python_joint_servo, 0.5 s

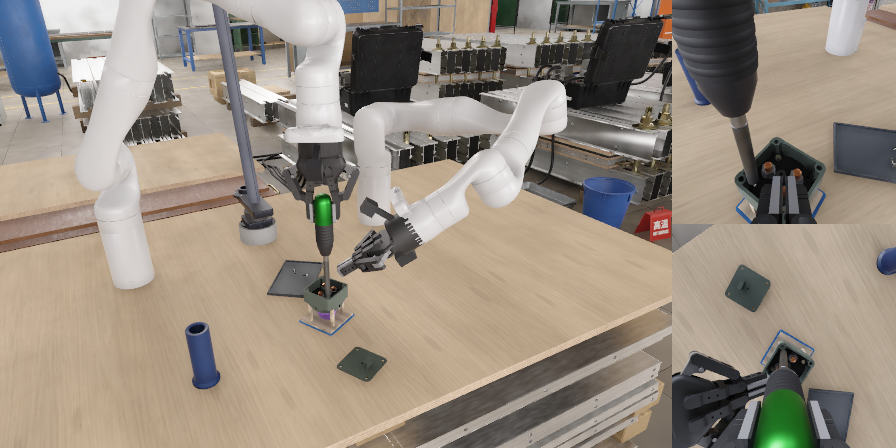R joints 52 30 20 78 -9 74 -64, 448 -3 255, 1 -1 -100, -52 -85 0, 32. L joints -31 82 -77 94 24 53 81, 443 50 121, -36 -75 -55, -90 44 0, 2. Camera 1184 -330 605, -82 39 -43, 45 89 -3
right.servo_j([0.915, 0.517, 0.348, 1.363, -0.165, 1.287, -1.112])
right.gripper.move(0.032)
left.servo_j([-0.540, 1.423, -1.351, 1.648, 0.420, 0.929, 1.420])
left.gripper.move(0.002)

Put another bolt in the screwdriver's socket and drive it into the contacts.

right.servo_j([0.915, 0.520, 0.347, 1.372, -0.166, 1.275, -1.111])
right.gripper.move(0.000)
left.gripper.move(0.006)
